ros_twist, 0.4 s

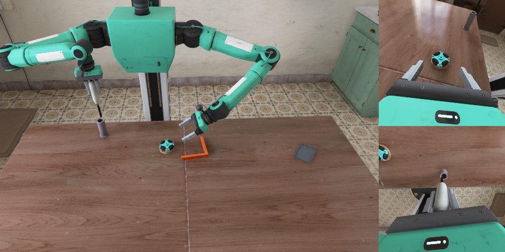R 365 -216 277, 1 1 -100, 20 -98 -1, 30. L 453 203 97, 14 -83 -53, -99 -17 0, 95. Base. Camera 1443 240 989, -76 -1 -65, 0 100 0

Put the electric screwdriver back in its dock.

right_twist: {linear: {x: 0.003, y: -0.012, z: -0.145}, angular: {x: 0.00, y: 0.00, z: 0.11}}
right_gripper: {position: 0.020}
left_twist: {linear: {x: -0.006, y: 0.045, z: 0.038}, angular: {x: 0.00, y: 0.00, z: 0.00}}
left_gripper: {position: 0.095}
cmd_vel: {linear: {x: 0.000, y: 0.000}, angular: {z: 0.000}}
